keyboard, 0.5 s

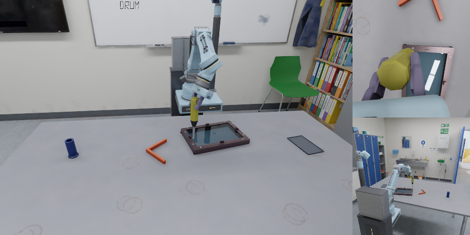R 72 407 879, -41 87 -25, -51 0 86, 34. Base. Camera 1414, 0 48 88, 100 0 0

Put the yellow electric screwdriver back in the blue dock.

> x10 B 0 -16 0.0
